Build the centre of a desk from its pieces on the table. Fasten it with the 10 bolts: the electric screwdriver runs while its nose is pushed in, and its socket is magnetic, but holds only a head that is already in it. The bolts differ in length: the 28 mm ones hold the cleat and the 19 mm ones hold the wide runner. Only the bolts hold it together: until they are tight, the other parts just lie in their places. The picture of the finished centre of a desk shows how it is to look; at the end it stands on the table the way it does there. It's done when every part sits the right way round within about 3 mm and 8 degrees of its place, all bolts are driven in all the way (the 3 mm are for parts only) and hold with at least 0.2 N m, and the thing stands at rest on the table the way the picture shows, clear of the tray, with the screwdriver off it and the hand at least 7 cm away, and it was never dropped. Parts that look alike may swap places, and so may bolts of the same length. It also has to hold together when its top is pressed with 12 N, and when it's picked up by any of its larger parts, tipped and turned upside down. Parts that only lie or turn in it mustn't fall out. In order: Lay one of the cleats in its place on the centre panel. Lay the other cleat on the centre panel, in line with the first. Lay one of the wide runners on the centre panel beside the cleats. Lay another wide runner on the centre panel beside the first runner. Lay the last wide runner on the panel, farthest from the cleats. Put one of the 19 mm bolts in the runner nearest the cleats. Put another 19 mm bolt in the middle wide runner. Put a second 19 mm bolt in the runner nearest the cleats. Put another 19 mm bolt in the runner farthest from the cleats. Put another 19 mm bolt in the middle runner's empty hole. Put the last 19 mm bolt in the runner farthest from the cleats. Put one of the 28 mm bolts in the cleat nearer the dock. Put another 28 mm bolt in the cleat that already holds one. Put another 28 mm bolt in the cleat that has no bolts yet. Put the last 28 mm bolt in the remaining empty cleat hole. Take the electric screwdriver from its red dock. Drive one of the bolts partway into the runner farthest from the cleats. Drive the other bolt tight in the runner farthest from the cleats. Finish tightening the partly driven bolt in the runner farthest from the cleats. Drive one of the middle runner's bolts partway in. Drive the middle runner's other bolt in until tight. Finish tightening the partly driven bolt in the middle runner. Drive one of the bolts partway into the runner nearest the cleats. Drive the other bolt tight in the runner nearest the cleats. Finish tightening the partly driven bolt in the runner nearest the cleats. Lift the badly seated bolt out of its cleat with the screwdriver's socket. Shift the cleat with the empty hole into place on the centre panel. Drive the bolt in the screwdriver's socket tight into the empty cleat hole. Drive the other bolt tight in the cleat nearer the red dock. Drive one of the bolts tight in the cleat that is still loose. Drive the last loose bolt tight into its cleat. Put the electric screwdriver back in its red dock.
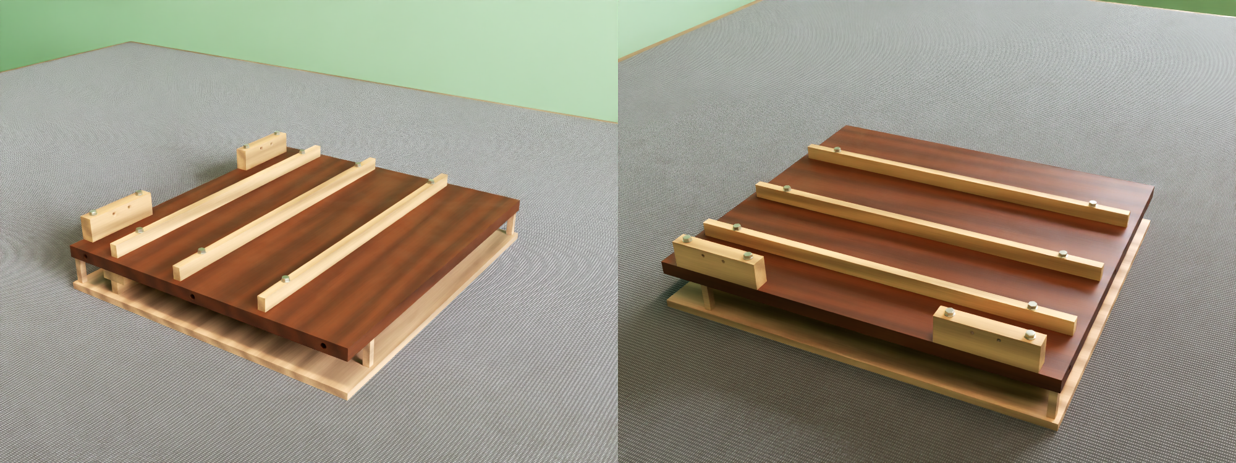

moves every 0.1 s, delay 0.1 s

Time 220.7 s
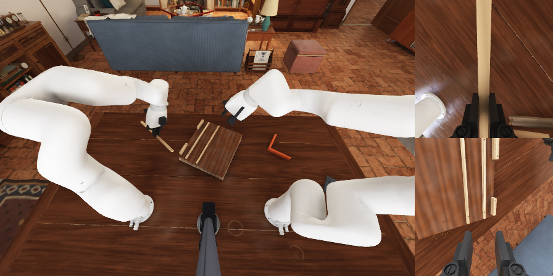C554 R522630376452584524425446538028e616565281 L431664376474592469560540569010e423559303

R499501500 L536489500490468504500
L536490500490468503500
L536490501489467501500
L536489502489466499500
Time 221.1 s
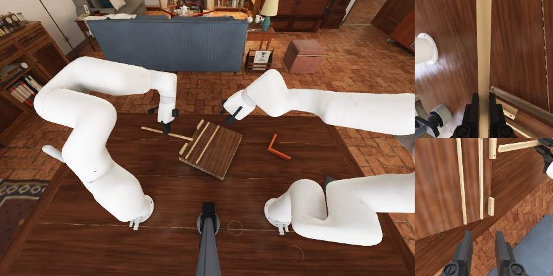C554 R520631377452584524425446538028e616565282 L447659376488584448519554582010e430564314

L535489503489467498500
L535488504489467497500
L535487504490467496500
L536487505491466494500
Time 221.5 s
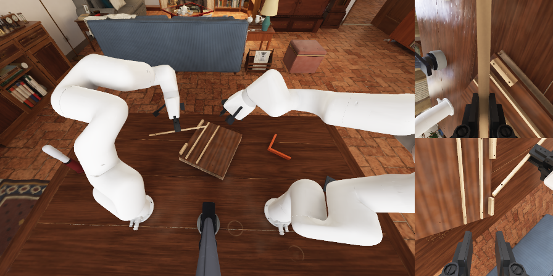C554 R520630377451584524425446538028e616565282 L462654377517575436481566572010e432567321

L538488504491466493500
L538489503491466492500
L538488502493469492500
L537489499495473493500
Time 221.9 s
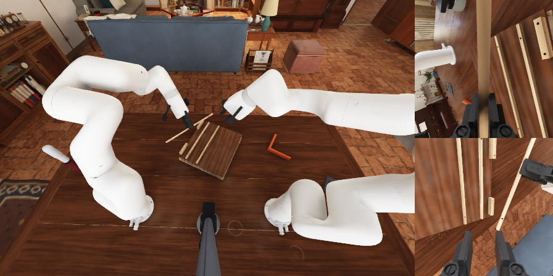C554 R520631377451584524425446538028e616565282 L478648378553563444457577546010e429565318

L537490496497478495500
L534493494498484496500
L531497492499491497500
L527500489
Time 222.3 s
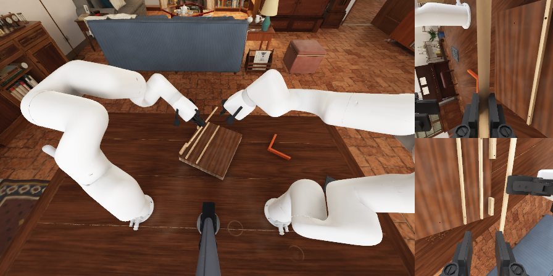C554 R520631377451584524425446538028e616565282 L494644376573556460451583526010e427561309

L522501489
L515501492500499500500
L508500497
hold
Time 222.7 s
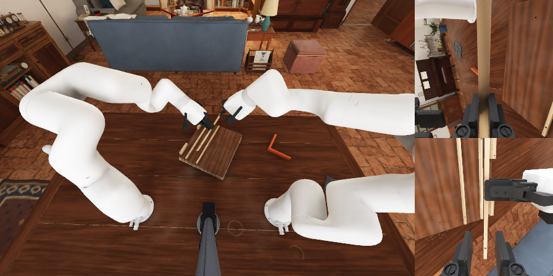C554 R520631377451584524425446538028e616565282 L503645372575555462451584524010e427561306

hold
hold
L500500500
hold
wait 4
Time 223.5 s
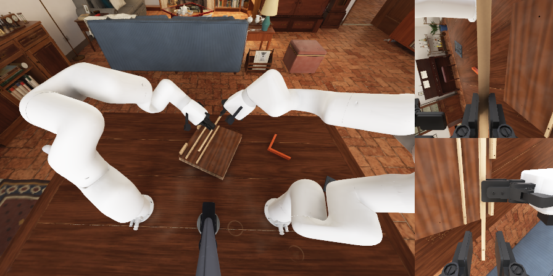C554 R520631377451584524425446538028e616565282 L504644372575555462451584524010e427560306

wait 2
R499502501
R497506502
R494512504
R492518506
R490519506
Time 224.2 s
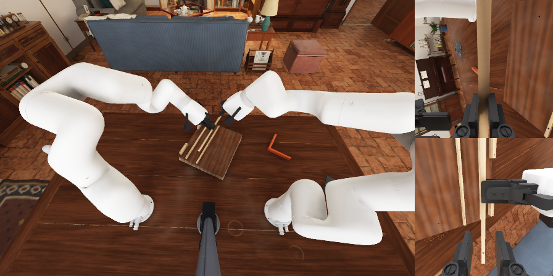C554 R519633378451584524425446538028e614564284 L504644372575555462451584524010e427560306

R491518506501500500500
R492515505
R493513504
R495510503
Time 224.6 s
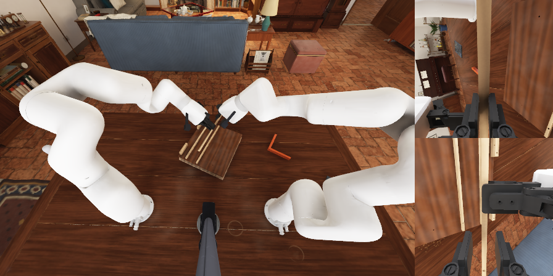C554 R515641381452584524425446537028e608562289 L504644372575555462451584524010e427560306

R497505502
R498502501
hold
hold
